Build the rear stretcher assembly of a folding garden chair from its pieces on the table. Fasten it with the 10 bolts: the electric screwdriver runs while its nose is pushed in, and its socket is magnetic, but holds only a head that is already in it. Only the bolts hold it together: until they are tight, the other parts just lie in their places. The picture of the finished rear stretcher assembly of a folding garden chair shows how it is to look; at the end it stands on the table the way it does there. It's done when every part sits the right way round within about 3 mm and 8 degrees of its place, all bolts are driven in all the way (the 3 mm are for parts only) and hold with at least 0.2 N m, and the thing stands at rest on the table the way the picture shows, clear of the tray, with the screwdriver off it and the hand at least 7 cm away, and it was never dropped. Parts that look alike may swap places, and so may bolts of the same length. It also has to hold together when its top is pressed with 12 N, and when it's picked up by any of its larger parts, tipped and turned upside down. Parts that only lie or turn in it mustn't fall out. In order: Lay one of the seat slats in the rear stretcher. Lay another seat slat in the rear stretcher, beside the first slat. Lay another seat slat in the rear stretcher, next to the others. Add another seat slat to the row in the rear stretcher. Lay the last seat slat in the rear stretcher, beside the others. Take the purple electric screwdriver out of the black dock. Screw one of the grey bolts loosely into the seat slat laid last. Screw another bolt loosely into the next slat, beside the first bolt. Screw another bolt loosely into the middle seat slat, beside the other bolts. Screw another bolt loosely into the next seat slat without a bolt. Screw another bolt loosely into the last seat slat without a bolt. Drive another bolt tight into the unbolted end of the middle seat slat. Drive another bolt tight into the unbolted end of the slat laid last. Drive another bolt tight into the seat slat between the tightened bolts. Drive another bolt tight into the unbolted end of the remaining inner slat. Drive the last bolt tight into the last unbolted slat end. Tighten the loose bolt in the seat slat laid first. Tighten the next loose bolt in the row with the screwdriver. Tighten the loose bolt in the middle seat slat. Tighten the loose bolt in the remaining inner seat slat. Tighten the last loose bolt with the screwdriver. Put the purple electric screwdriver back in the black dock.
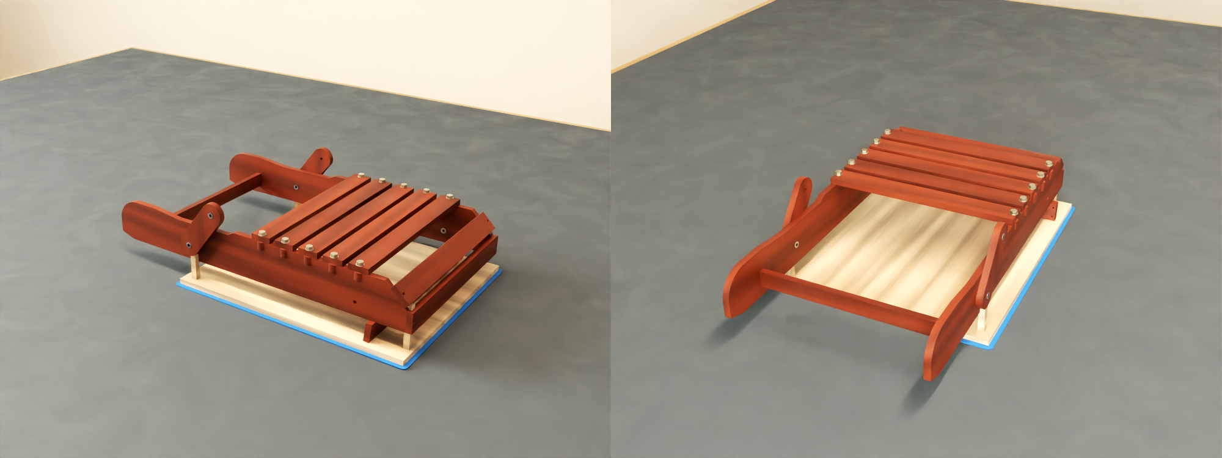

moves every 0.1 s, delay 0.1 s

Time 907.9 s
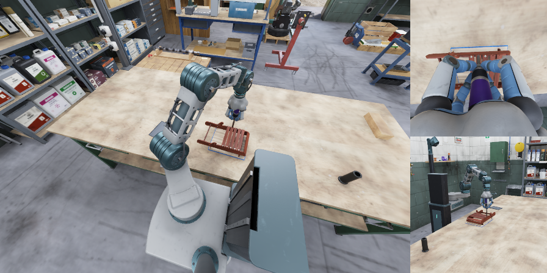C553 R545652395503600501539500408020t500481655i519500655m500520655r481500654e495563347 E425554

Rt501523487i462492472m505467478r533491477
Rt501523487i462492472m505467478r533491477
Rt501524486i462492471m505467477r533491477
Rt501524486i461492471m505467477r532491477
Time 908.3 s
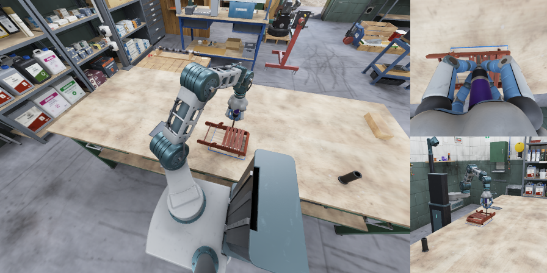C553 R545652395503600501539500408020t500481655i519500655m500520655r481500654e495563347 E425554

Rt501524486i462492471m505467477r532491477
Rt501523487i462492472m505467478r533491477
Rt501523487i462492472m505467478r533491477
Rt501524486i461492471m505467477r533491477
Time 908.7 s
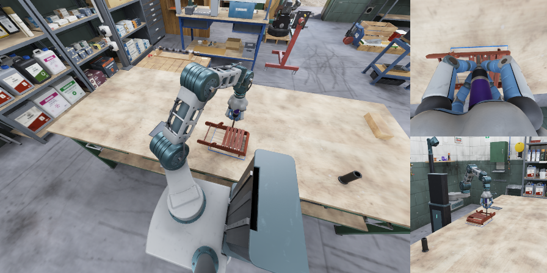C553 R545652395503600501539500408020t500481655i519500655m500520655r481500654e495563347 E425554

Rt501524486i461492471m505467477r532491477
Rt501524486i462492471m505467477r532491477
Rt501523486i462492472m505467477r533491477
Rt501523486i462492471m505467477r533491477
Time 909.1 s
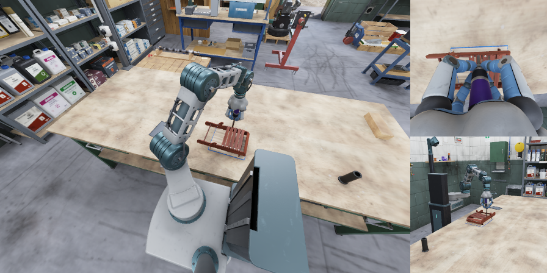C553 R545652395503600501539500408020t500481655i519500655m500520655r481500654e495563347 E425554

Rt501524486i461492471m505467477r532491477
Rt501524486i462492471m505467477r532491477
Rt501524486i462492472m505467477r532491477
Rt501523486i462492471m505467477r532491477
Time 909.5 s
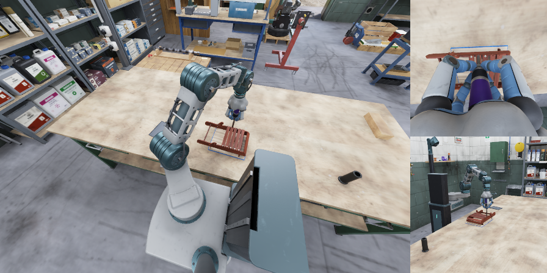C553 R545652395503600501539500408020t500481655i519500655m500520655r481500654e495563347 E425554

Rt501523486i461492471m505467477r532491477
Rt501524486i461492471m505467477r532491477
Rt501524486i462492472m505467478r532491477
Rt501524486i462492472m505467477r532491477
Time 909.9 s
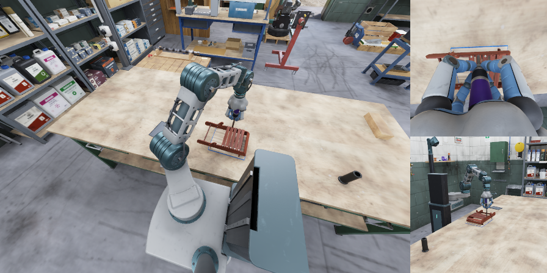C553 R545652395503600501539500408020t500481655i519500655m500520655r481500654e495563347 E425554

Rt501523486i462492471m505467477r532491477
Rt501523486i461492471m505467477r532491477
Rt501524486i461492471m505467477r532491477
Rt501524486i462492471m505467477r532491477
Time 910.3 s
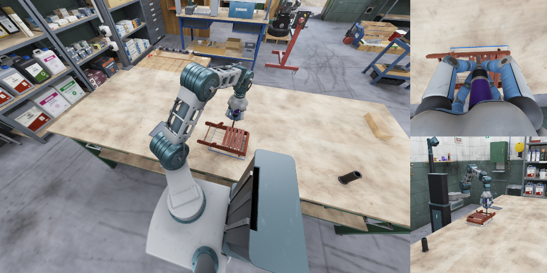C553 R545652395503600501539500408020t500481655i519500655m500520655r481500654e495563347 E425554

Rt501524486i462492472m505467477r532491477
Rt501523486i462492471m505467477r532491477
Rt501523486i461492471m505467477r532491477
Rt501524486i461492471m505467477r532491477
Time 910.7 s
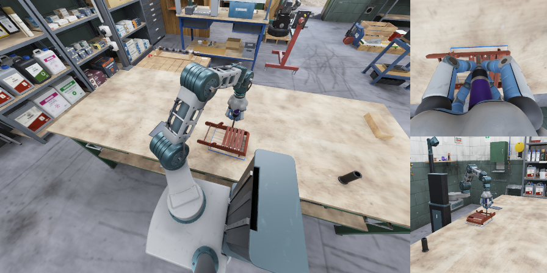C553 R545652395503600501539500408020t500481655i519500655m500520655r481500654e495563347 E425554

Rt501524486i462492471m505467477r532491477
Rt501524486i462492472m505467477r532491477
Rt501523486i462492471m505467477r532491477
Rt501523486i461492471m505467477r532491477
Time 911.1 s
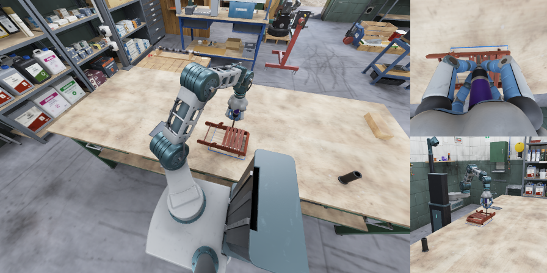C553 R545652395503600501539500408020t500481655i519500655m500520655r481500654e495563347 E425554

Rt501524486i461492471m505467477r532491477
Rt501524486i462492471m505467477r532491477
Rt501524486i462492472m505467477r532491477
Rt501523486i462492471m505467477r532491477
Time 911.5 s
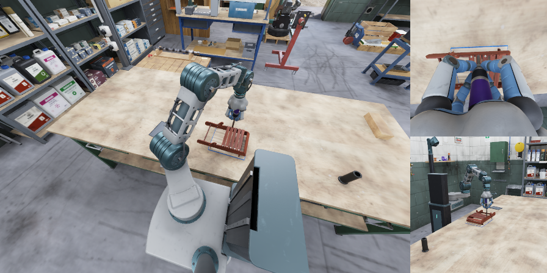C553 R545652395503600501539500408020t500481655i519500655m500520655r481500654e495563347 E425554

Rt501523486i461492471m505467477r532491477
Rt501524486i461492471m505467477r532491477
Rt501524486i462492471m505467477r532491477
Rt501524486i462492472m505467477r532491477
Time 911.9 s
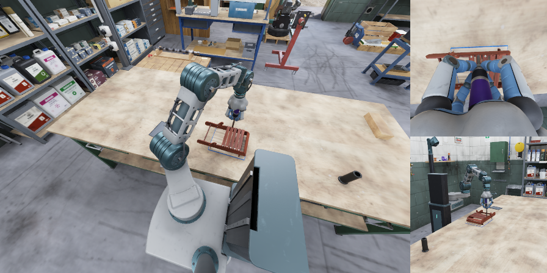C553 R545652395503600501539500408020t500481655i519500655m500520655r481500654e495563347 E425554

Rt501523486i462492471m505467477r532491477
Rt501523486i461492471m505467477r532491477
Rt501524486i461492471m505467477r532491477
Rt501524486i462492471m505467477r532491477
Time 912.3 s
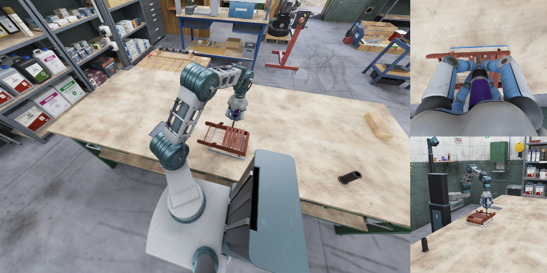C553 R545652395503600501539500408020t500481655i519500655m500520655r481500654e495563347 E425554

Rt501524486i462492472m505467477r532491477
Rt501523486i462492471m505467477r532491477
Rt501523486i461492471m505467477r532491477
Rt501524486i461492471m505467477r532491477
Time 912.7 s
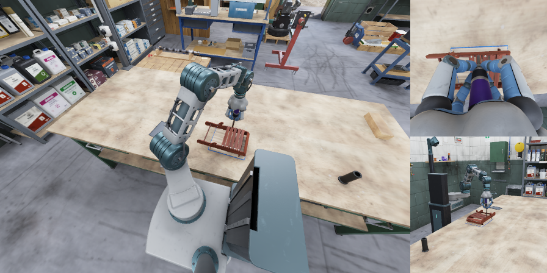C553 R545652395503600501539500408020t500481655i519500655m500520655r481500654e495563347 E425554

Rt501524486i462492471m505467477r532491477
Rt501524486i462492472m505467477r532491477
Rt501523486i462492471m505467477r532491477
R500502500t501523486i461492471m505467477r532491477
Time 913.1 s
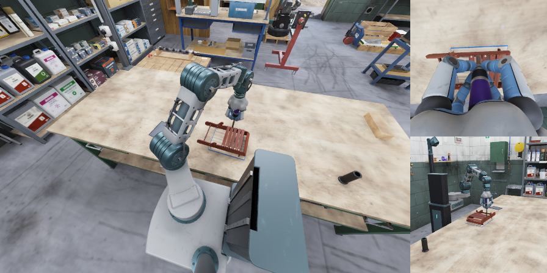C553 R545652395503600501539500408020t500481655i519500655m500520655r481500654e495563347 E425554

R500500500t501524486i461492471m505467477r532491477
R500498500t501524486i462492471m505467477r532491477
R500497500t501524486i462492471m505467477r532491477
R500496500t501524486i461492471m505467477r532491477
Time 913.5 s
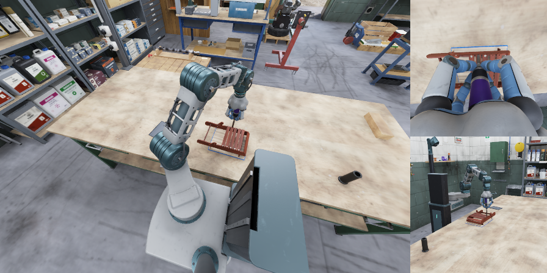C553 R545651395503600501539500408020t500481655i519500655m500520655r481500654e494563347 E425554

R500494500t501524486i461492470m505467477r532491477
R499490500t501524485i461492470m505467477r532491477
R499488500t501524486i461492471m505467477r532491477
R496487500t501524486i461492471m505467477r532491477
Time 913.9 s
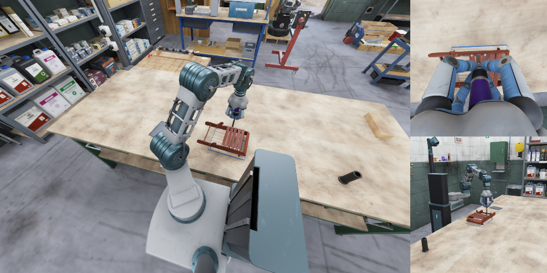C553 R544648395503600501539500408020t500481655i519500655m500520655r481500654e494562346 E425554

R491486500499499500500t501524486i461492471m505467477r532491477
R484487501500498500500t501524486i461492471m505467477r532491477
R477490501500496500500t501524486i461492471m505467477r532491477
R470493501500495500500t501524485i461492470m505467477r532492477
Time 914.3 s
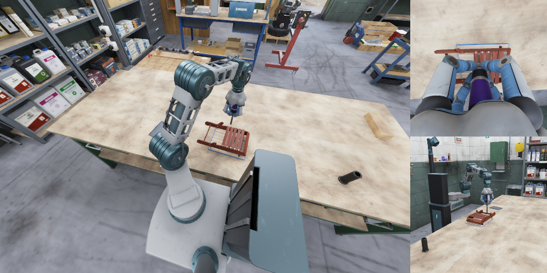C553 R540643395503600501541500409020t500481655i519500655m500520655r481500654e491560345 E425554

R463497501500494500500t501524485i461492470m505467477r532492477
R457499502499493500500t501524486i461492471m505467477r532492477
R453500502499492500500t501524486i461492471m505467477r532492477
R450500502500491501500t501524486i461492471m505467477r532492477
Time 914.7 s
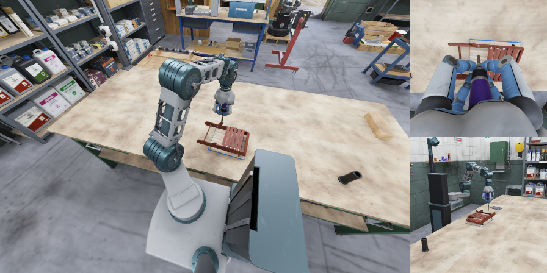C553 R523642397503600500550499413020t500481655i519500655m500520655r481500654e481557342 E425554

R449499501500491501500t501524485i461492470m505467477r532492477
R448499502500491500500t501524485i461492470m505467477r532492477
R448499504500490500500t501524486i461492471m505467477r532492477
R448499504500490500500t501524486i461492471m505467477r532492477
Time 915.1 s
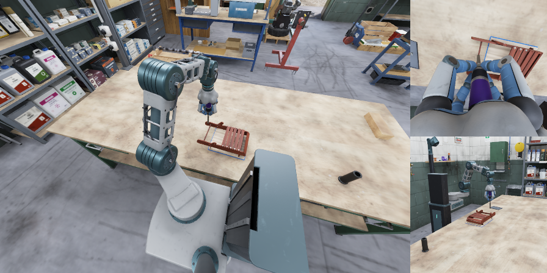C553 R501642398503600501561499421020t500481655i519500655m500520655r481500654e469555337 E425554

R449498503499490500500t501524486i461492471m505467477r532492477
R448498502499489501500t501524485i461492470m505467477r532492477
R448498503500489501500t501524485i461492470m505467477r532492477
R449499503500489500500t501524486i461492470m505467477r532492477
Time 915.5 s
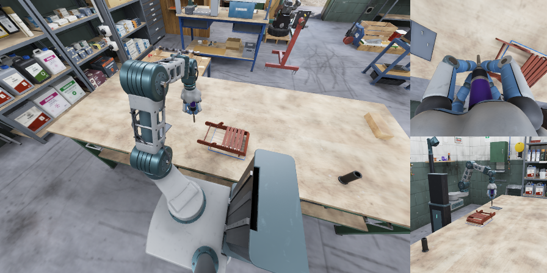C553 R479642400502600501573499432020t500481655i519500655m500520655r481500654e459554334 E425554

R450499503500489500500t501524486i461492471m505467477r532492477
R450500503500489501500t501524486i461492471m505467477r532492477
R450500503500490501500t501524486i461492470m505467477r532492477
R451501502500490500500t501524486i461492470m505467477r532492477
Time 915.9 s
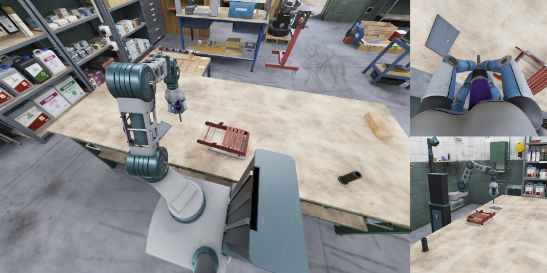C553 R457642401502600501583499445020t500481655i519500655m500520655r481500654e450554333 E425554

R453501501500490500500t501524486i461492470m505467477r532492477
R457503500500491500500t501524486i461492470m505467477r532492477
R463506501500492500500t501524486i461492470m505467477r532492477
R470512501501492501500t501524486i461492470m505467477r532492477
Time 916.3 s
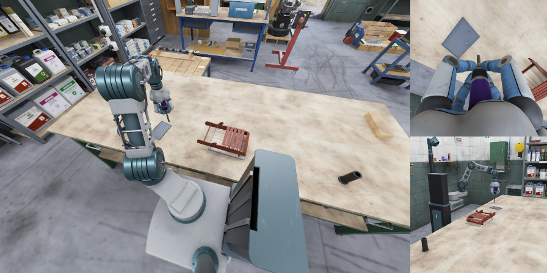C553 R438644402502600501590498457020t500481655i519500655m500520655r481500654e443555333 E425554

R478519501501492501500t501524486i461492470m505467477r532492477
R484525500500493501500t501524486i461492470m505467477r532492477
R490529500500494500500t501524486i461492470m505467477r532492477
R495528500500495500500t501524485i461492470m505467477r532492477
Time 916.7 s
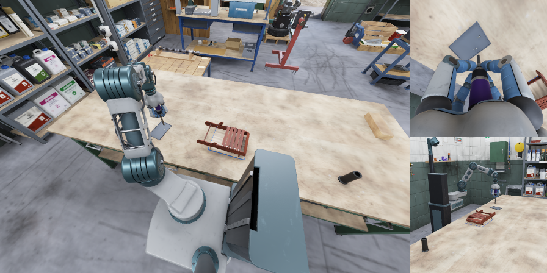C553 R429653403501600501594499467020t500481655i519500655m500520655r481500654e439558336 E425554

R499523500t501524485i461492470m505467477r532492477
R501518500500498501500t501524486i461492470m505467477r532492477
R501512500t501524486i461492470m505467477r532492477
R501507500501500500500t501524486i461492470m505467477r532492477
